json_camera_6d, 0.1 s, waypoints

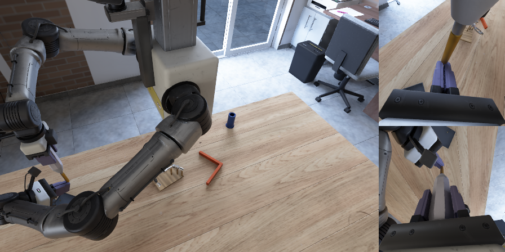R -433 91 703, -2 68 73, -31 -70 64, 34. L -448 219 823, 60 -17 78, 73 51 -45, 1. Base. Camera 1701, 2 -68 -73
{"right": {"position": [-0.433, 0.091, 0.703], "rotation": [-0.952, 0.213, -0.220, -0.306, -0.703, 0.642], "gripper": 0.034}, "left": {"position": [-0.448, 0.219, 0.823], "rotation": [0.322, -0.844, -0.429, 0.733, 0.509, -0.451], "gripper": 0.001}, "base": [0.000, 0.000, 0.000]}

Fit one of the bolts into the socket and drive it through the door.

{"right": {"position": [-0.433, 0.089, 0.703], "rotation": [-0.952, 0.214, -0.220, -0.307, -0.701, 0.644], "gripper": 0.000}, "left": {"position": [-0.448, 0.219, 0.824], "rotation": [0.323, -0.843, -0.430, 0.731, 0.511, -0.453], "gripper": 0.003}, "base": [0.001, 0.000, 0.000]}
